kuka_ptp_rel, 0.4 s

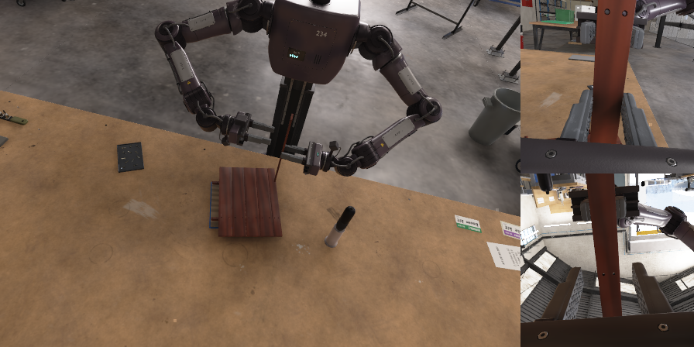R joints 51 64 -73 106 -11 48 58, 457 -55 310, 0 100 0, -100 0 0, 49. L joints 43 54 -70 100 -16 44 48, 457 11 254, 1 -100 0, -100 -1 0, 28. Torso joints 763. Base. Camera 1227 -8 1038, -64 -4 -77, -21 97 12

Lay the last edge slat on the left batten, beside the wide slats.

R: PTP_REL {A1 0.38, A2 -1.78, A3 -0.18, A4 0.31, A5 -0.72, A6 -2.33, A7 -0.12}
L: GRIP(20.9)
